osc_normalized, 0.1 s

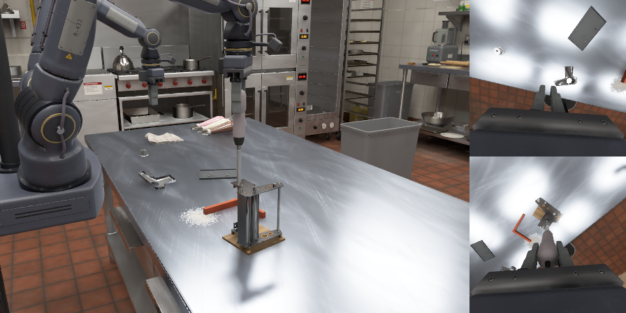R 476 -279 351, 0 -1 -100, -63 -78 1, 35. L 434 326 276, 0 0 -100, 17 -99 0, 10. Base. Camera 33 -1149 529, 43 86 -30, 89 -45 0

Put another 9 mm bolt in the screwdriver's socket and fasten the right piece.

[-0.005, 0.001, -0.002, 0.000, 0.000, 0.000, 1.00, 0.000, 0.000, 0.000, 0.000, 0.000, 0.000, 0.81, 0.000, 0.000, 0.000]
